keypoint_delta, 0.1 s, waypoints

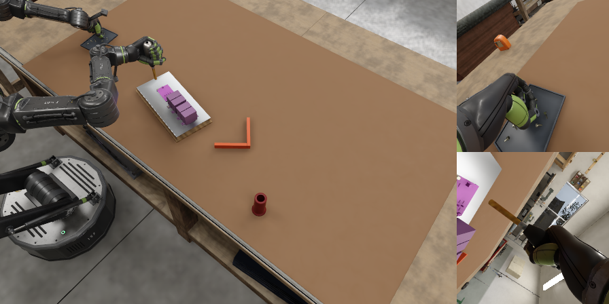R -228 891 977, 96 11 -27, 26 10 96, 0, tips 36 65 102, 20 35 72, 5 34 71, -9 30 67, -21 29 65. L -594 1106 1369, 19 98 10, 29 4 -96, 0, tips 18 -39 105, 19 -52 107, 6 -45 63, -10 -42 56, -22 -41 51. Base. Camera 1863, 0 84 54, 100 0 0

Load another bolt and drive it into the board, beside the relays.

R487482519493543505492540505t497509495i502508483m500508483r499510483l500511483 L504481492499500501499500501t500497499i501504498m500500500r499500500l500499499 B500501500
